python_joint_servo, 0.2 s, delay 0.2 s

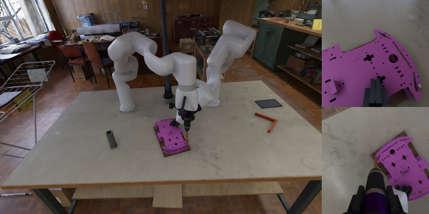R joints 34 31 12 75 -6 75 66, 518 89 234, 0 1 -100, -35 -94 -1, 31. L joints 138 -23 -107 144 51 24 -119, 377 30 78, -13 -66 -74, -98 19 1, 0. Camera 1165 10 724, -83 -6 -55, -2 100 -8
right.servo_j([0.590, 0.535, 0.209, 1.307, -0.102, 1.306, 1.150])
right.gripper.move(0.031)
left.servo_j([2.416, -0.398, -1.869, 2.522, 0.888, 0.418, -2.081])
left.gripper.move(0.000)

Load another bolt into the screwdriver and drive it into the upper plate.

right.servo_j([0.589, 0.527, 0.210, 1.301, -0.099, 1.314, 1.148])
right.gripper.move(0.000)
left.servo_j([2.439, -0.424, -1.893, 2.522, 0.878, 0.395, -2.086])
